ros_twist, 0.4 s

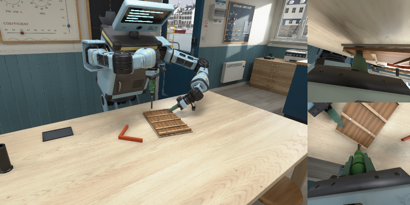R 253 54 949, 0 1 -100, 50 -87 0, 30. L 326 167 790, -55 -55 -63, 71 -70 0, 0. Base. Camera 1241 -632 1321, -76 54 -37, 57 82 3

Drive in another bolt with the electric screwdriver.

right_twist: {linear: {x: -0.006, y: -0.020, z: -0.009}, angular: {x: 0.00, y: 0.00, z: 0.00}}
right_gripper: {position: 0.000}
left_twist: {linear: {x: 0.000, y: 0.000, z: 0.000}, angular: {x: 0.00, y: 0.00, z: 0.00}}
left_gripper: {position: 0.000}
cmd_vel: {linear: {x: 0.000, y: 0.000}, angular: {z: 0.000}}
